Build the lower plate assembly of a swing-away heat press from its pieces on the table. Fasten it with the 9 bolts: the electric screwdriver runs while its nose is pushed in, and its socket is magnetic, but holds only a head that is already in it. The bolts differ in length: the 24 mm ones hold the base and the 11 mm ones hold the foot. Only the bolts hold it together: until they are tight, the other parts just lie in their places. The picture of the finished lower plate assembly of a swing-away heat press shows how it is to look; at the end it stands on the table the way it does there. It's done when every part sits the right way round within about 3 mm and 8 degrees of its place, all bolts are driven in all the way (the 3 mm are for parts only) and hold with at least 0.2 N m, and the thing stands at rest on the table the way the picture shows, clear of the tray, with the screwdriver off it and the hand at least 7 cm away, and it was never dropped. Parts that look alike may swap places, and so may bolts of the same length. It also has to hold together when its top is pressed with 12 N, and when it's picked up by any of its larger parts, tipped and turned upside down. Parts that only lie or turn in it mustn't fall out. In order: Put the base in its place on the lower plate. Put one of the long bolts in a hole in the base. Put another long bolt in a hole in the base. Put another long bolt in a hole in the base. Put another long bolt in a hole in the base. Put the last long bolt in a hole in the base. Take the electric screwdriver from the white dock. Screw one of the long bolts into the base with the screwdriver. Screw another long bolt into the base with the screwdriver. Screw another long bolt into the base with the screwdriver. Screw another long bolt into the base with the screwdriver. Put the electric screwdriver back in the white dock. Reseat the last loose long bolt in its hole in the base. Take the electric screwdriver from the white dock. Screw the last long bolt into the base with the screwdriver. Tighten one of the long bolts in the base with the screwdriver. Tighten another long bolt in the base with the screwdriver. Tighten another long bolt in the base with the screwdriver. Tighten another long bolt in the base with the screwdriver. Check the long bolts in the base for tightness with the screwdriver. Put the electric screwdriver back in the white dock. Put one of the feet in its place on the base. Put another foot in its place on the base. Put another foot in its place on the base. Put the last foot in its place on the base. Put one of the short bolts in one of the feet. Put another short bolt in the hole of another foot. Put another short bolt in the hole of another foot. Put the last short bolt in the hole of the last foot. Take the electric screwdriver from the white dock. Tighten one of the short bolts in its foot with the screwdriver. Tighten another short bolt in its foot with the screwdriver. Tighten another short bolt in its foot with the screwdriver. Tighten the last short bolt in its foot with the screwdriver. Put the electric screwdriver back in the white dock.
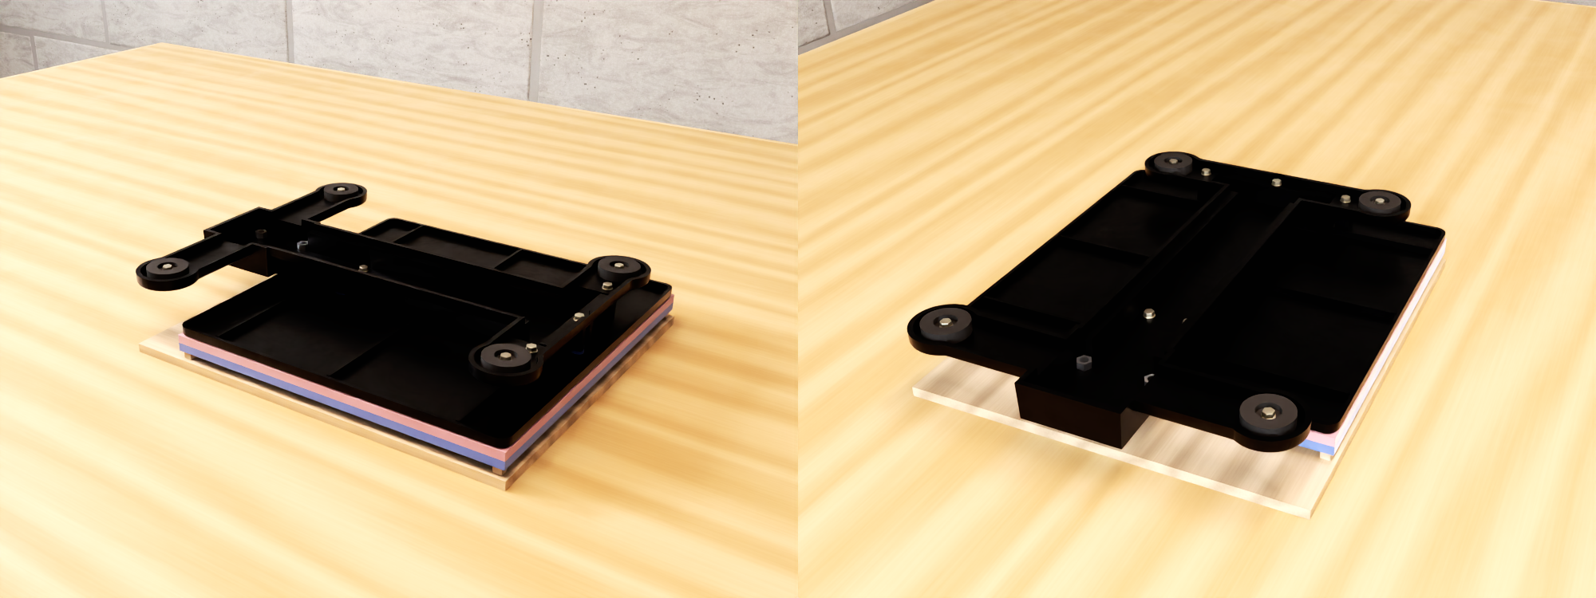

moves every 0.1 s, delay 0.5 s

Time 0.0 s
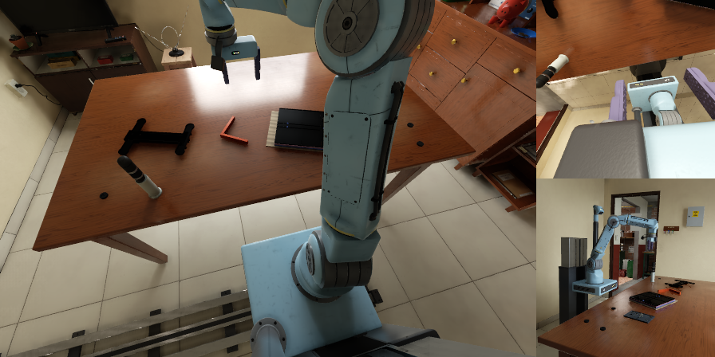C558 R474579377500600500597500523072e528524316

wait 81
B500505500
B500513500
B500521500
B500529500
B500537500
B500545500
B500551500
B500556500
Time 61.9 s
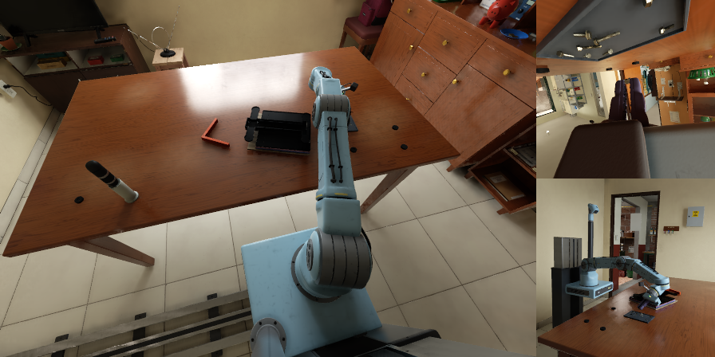C558 R591646438573564476532500595006e547596372

R450497495513512527500
R448496494513516522500e518473483
R447495493511520517500
R448495493506524510500
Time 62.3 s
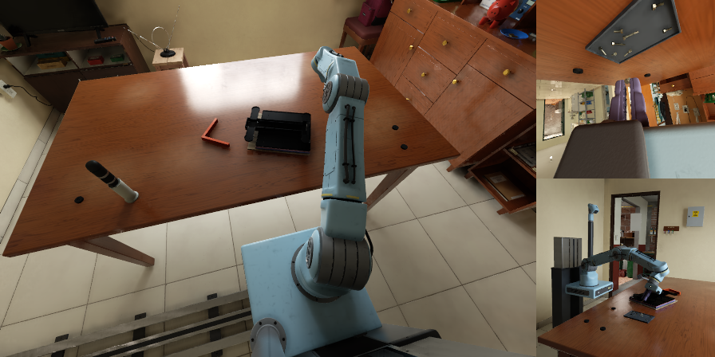C558 R576643436543588482540499592006e553579366

R449495492502527505500
R448495491500529501500
R451494491499529499500
R450495491498529499500
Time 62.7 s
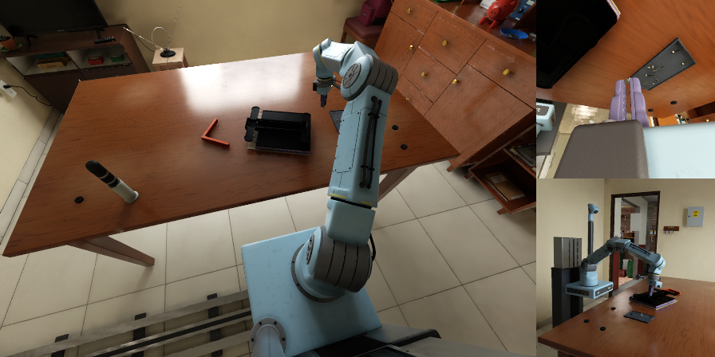C558 R554641434510599493560499580006e559567359

R451496491497529499500
R450495491497530499500e474500502
R451496491498529500500
R458502493498525500500
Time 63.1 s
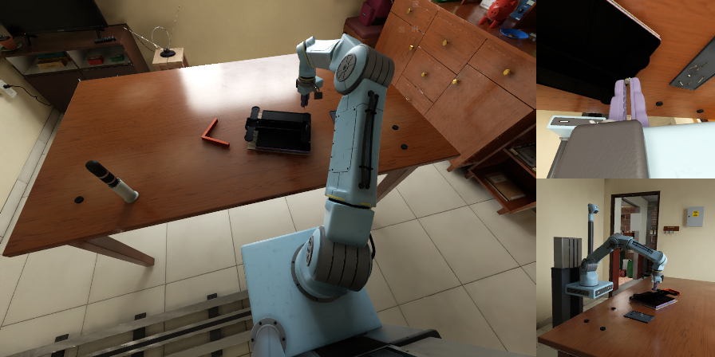C558 R532639430504600492588500548006e549562358

R467508494498519500500
R481512497499511500500
R493512499
R499508500
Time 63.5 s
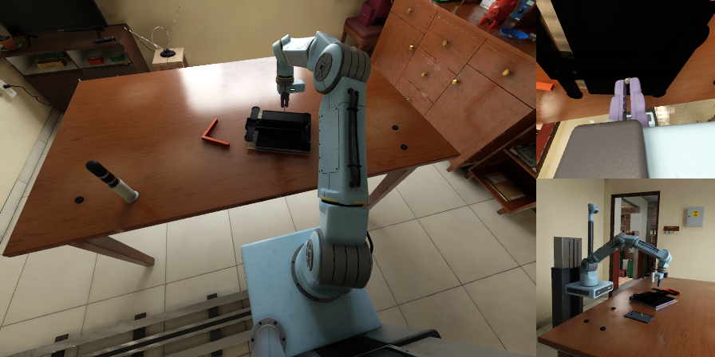C558 R509637425500599487600500501006e537562359

R500504500
hold
hold
hold
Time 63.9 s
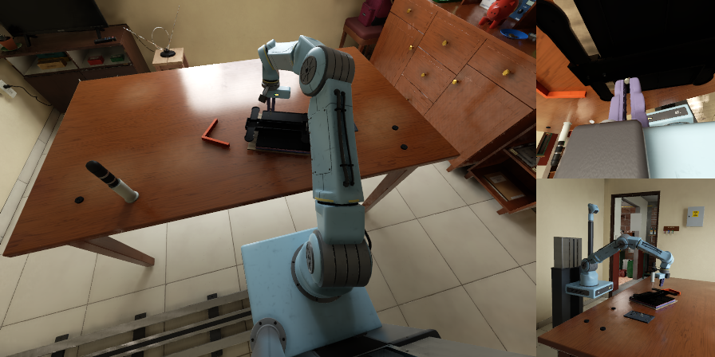C558 R502642424498599486599500487006e532564360

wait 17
R500501499503500500500
R500503499508501500500
R501504498515501500500e510479487
R501505497521501499500e516475483
R500505496525501499500e514474482
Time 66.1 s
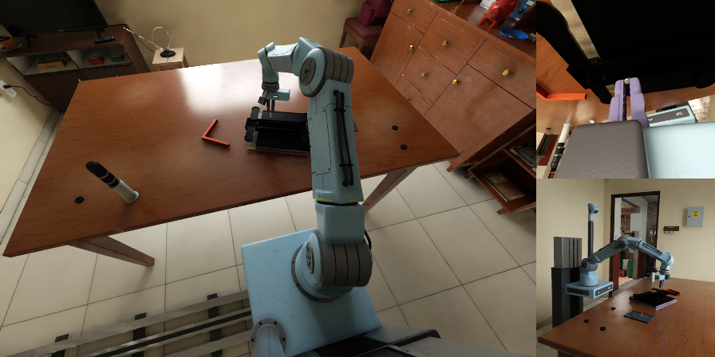C558 R502642424498599486599500488006e532565360

R499505496525501499500
R499504496524500499500
R499505497521500499500
R499506498516501499500
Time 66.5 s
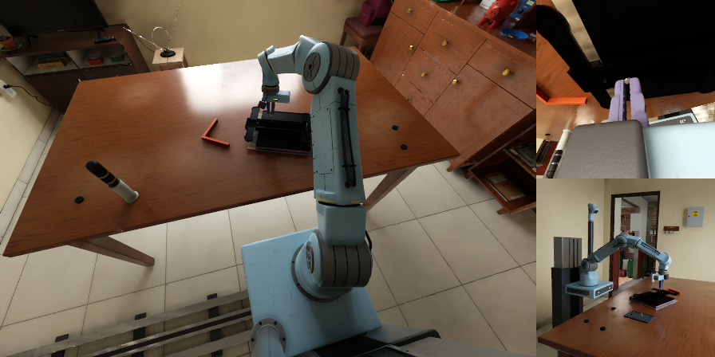C558 R502644424499600502599501487006e536557355

R499507498513501500500
R499510498509500500500
R500512499
R500511500
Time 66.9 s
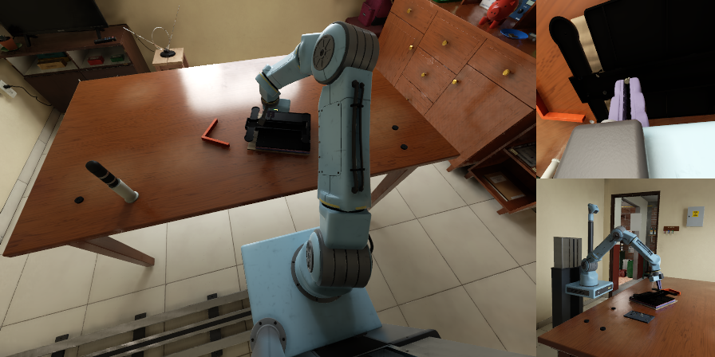C557 R502646422501593537599504487006e531547347

R501507500
R500504500
R500503500
hold
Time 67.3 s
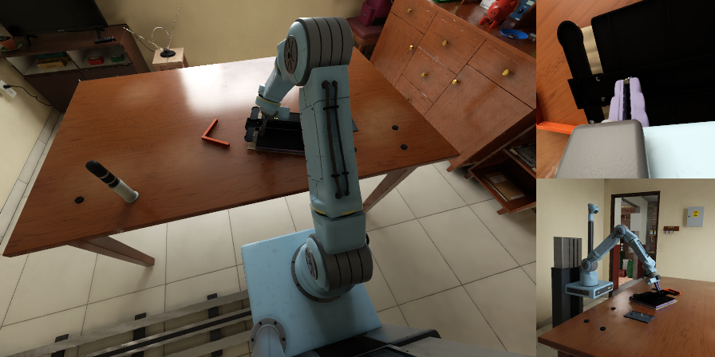C557 R502650421501586552599506488006e517545344

hold
hold
hold
hold
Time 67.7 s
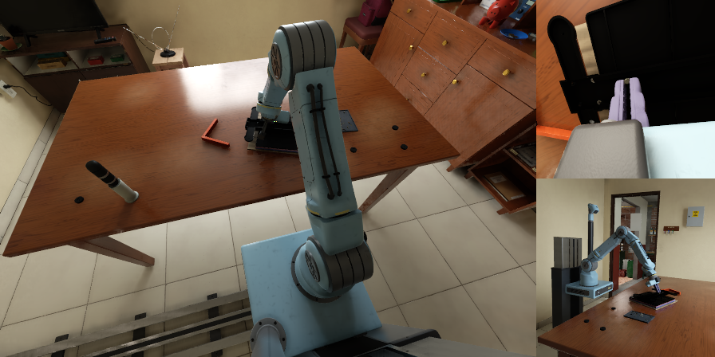C558 R502653421502586552599506488006e514547344

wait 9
R500500500500500501500
hold
hold
hold
hold
hold
hold
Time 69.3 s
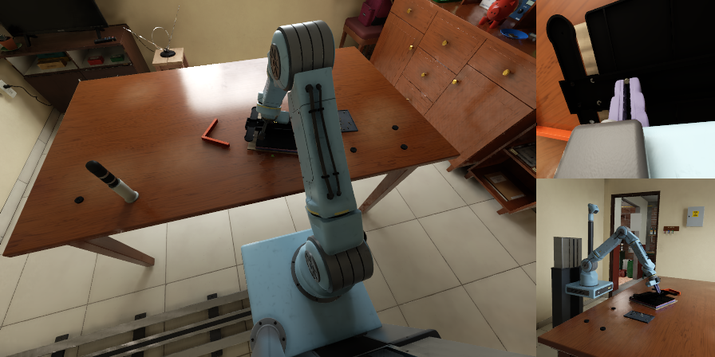C558 R502653421501586552599506487006e515547344

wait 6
R500500499
hold
R500500499
hold
hold
R500500500
hold
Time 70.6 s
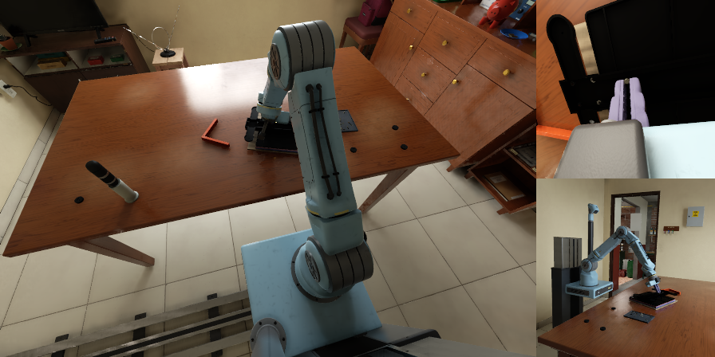C558 R502653421501586552599507488006e514546344

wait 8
R500500500499500500500
R500500501
hold
hold
hold
hold
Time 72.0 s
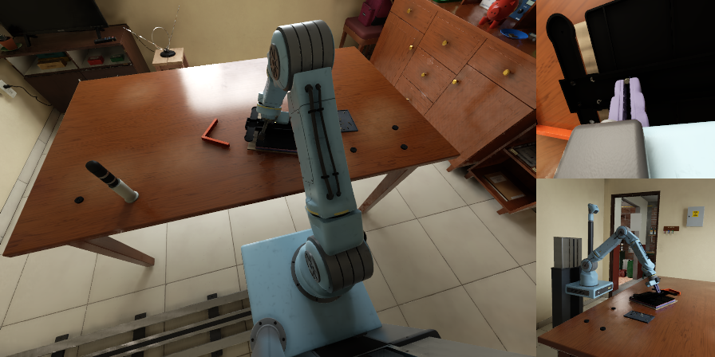C558 R502653421501586551599506487006e515546344

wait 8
R500502500
R500504500e503504500
hold
R500501500
hold
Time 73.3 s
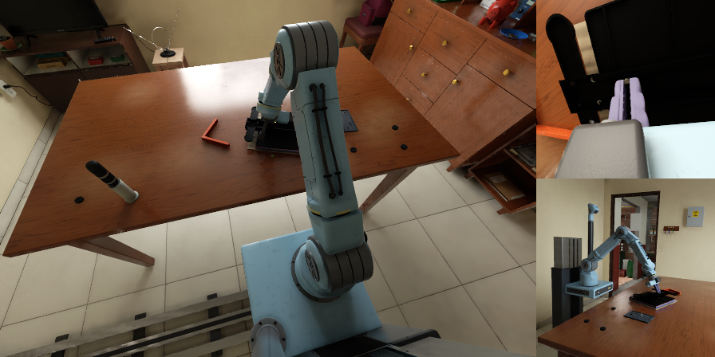C558 R502653421501586551599506487006e516547344

hold
hold
hold
hold
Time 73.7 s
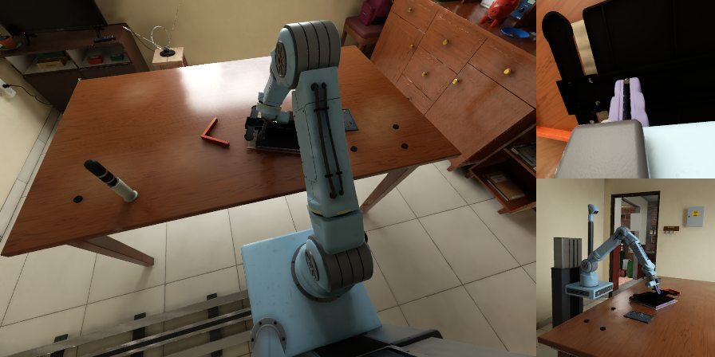C558 R502653421501586551599507487006e517546344

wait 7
R500502500
R500503500
hold
hold
hold
hold
hold
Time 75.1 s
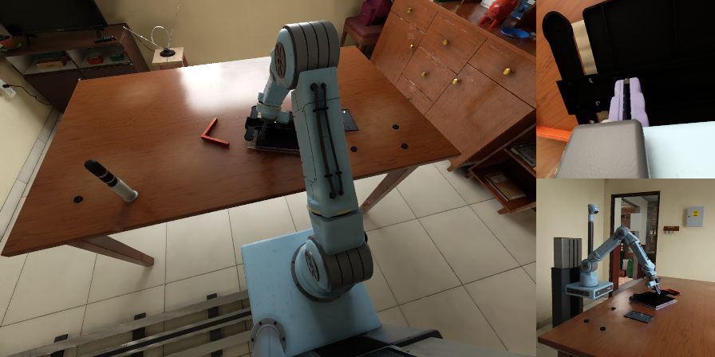C557 R502653421501586551599506488006e516547345

hold
hold
hold
hold
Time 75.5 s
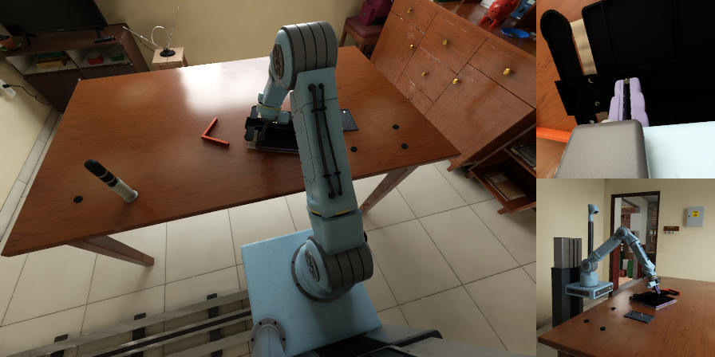C558 R502654421501586551599507488006e516547345

hold
hold
hold
hold
R501500500500500500514
hold
hold
R499500500500500500490
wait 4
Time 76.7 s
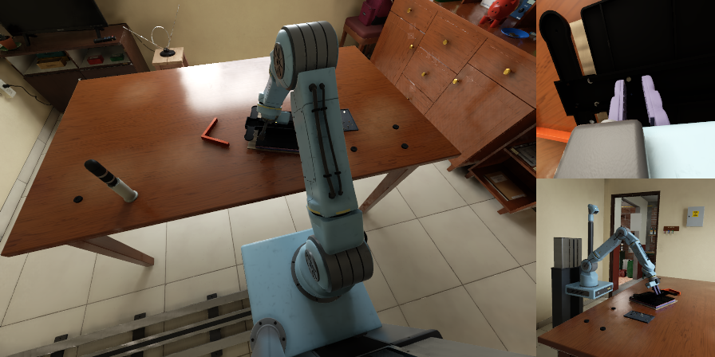C558 R502654421501586551599507487020e516547345

hold
hold
hold
hold
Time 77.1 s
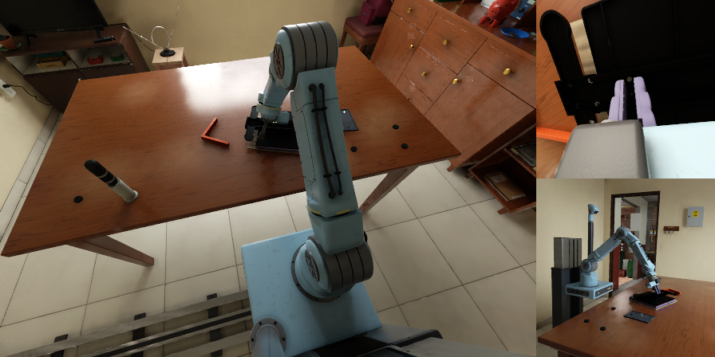C558 R502654421501586551599507487011e516547345

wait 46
R500498500
R499494500
R500488500
R501482500498499500500
R505480500495497500500
R511487499491495500500
R515495498487494500500
R516498498485493500500
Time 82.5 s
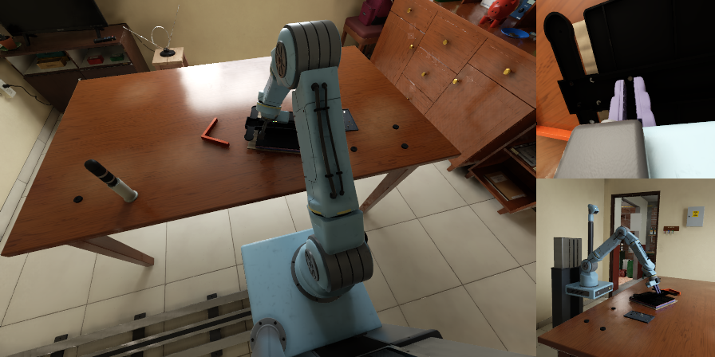C558 R502651421501586551599507487011e518546344

R518498498483492500500e542519512
R521500497480491498500
R526501497477489497500
R529501496475486496500
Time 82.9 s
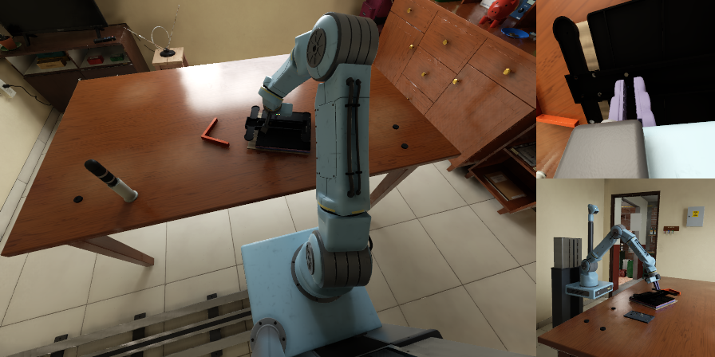C558 R506645421498592540600505493011e536545346

R532501497475484494500
R534501497476480493500
R534501498478477492500
R534500499482474492500
